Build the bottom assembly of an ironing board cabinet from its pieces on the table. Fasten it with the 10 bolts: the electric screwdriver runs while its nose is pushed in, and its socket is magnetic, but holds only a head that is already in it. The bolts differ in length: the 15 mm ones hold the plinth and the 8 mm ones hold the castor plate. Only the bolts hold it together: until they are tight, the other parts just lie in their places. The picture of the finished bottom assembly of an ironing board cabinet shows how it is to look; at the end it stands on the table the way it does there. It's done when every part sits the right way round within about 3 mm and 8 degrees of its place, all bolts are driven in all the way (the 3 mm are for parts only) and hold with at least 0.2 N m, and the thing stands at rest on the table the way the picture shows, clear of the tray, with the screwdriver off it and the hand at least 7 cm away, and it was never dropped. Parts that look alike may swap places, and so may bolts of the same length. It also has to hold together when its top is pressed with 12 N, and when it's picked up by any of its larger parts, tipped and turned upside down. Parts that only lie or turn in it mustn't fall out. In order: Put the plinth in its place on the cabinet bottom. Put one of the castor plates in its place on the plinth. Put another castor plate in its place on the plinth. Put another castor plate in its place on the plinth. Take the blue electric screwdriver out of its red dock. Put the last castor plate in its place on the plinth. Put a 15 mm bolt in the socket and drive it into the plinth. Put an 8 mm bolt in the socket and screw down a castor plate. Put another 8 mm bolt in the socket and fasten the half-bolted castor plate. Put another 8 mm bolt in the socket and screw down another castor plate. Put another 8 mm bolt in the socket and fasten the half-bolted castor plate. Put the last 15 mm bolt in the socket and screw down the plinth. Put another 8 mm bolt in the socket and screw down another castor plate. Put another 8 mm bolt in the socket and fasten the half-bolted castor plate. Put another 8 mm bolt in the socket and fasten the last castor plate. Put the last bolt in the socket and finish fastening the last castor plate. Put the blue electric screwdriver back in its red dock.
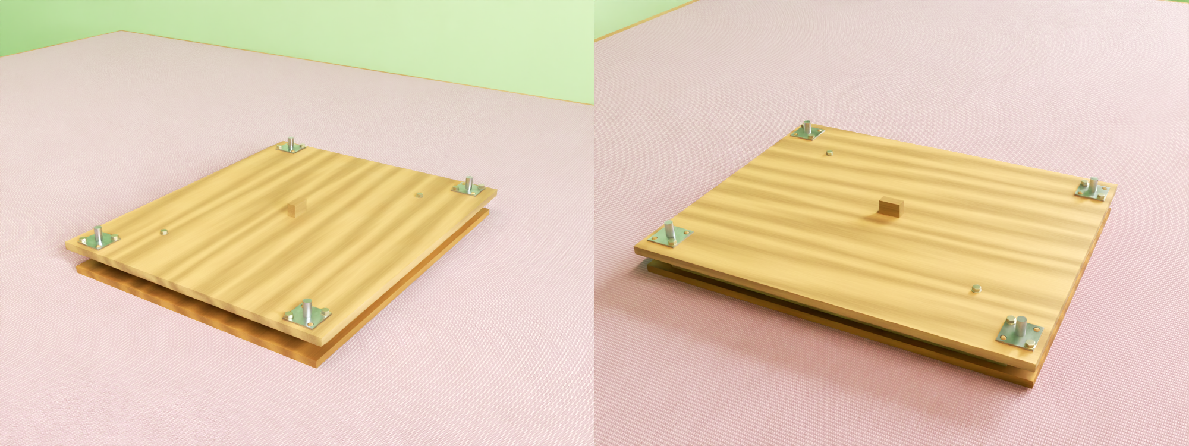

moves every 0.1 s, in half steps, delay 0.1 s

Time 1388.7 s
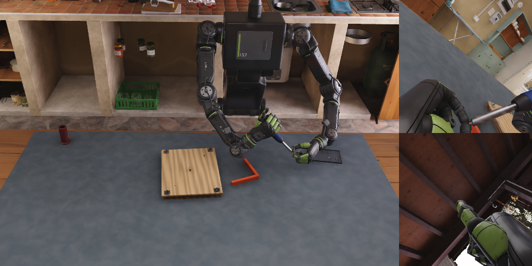C534 R582724619555453570543445429000t565595580i522543568m505542571r489540572l471544570e513727658 L606773612401512501501495600000t518461606i519448608m507456570r490459563l478461556e669743705

L499496505487486498500
L498494504485482498500e471526534
L499494503492490498500
L499496503504506500500
L500496500511514503500
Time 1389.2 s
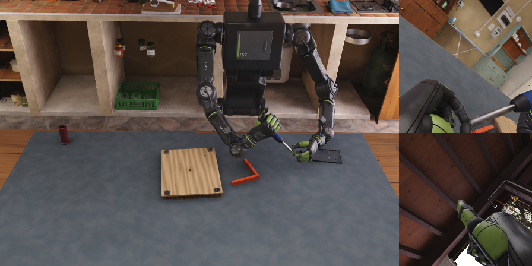C534 R582724619555453570543445429000t565595580i522543568m505542571r489540572l471544570e513727658 L606773612401513493493501600000t518461606i519448608m507456570r490459563l478461556e667745710

R499496503 L500498500514514503500
L499496503507508500500
L499496503496496498500
L498498504492492498500
L498502504
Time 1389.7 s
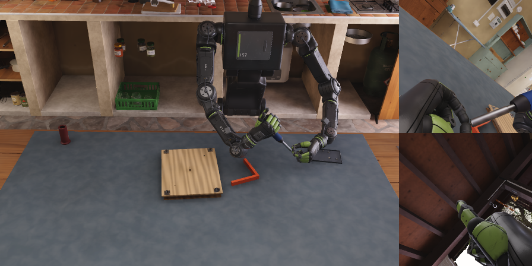C534 R582724619555453570543445429000t565595580i522543568m505542571r489540572l471544570e513727658 L606773612401513497497498600000t518461606i519448608m507456570r490459563l478461556e668744707

L501502502
L500506500
L503508501
L507510503
L508508505
